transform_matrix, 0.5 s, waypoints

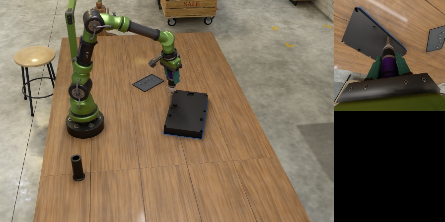R 405 59 958, 17 11 -98, -56 83 0, 39. Camera 143 -1389 1902, 13 78 -61, 99 -14 3
matrix: -0.812 -0.559 0.166 0.405 -0.547 0.829 0.114 0.059 -0.201 0.002 -0.980 0.958; gripper: 0.039

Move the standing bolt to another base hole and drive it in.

matrix: -0.559 -0.822 0.112 0.403 -0.805 0.570 0.166 0.060 -0.201 0.002 -0.980 0.959; gripper: 0.000
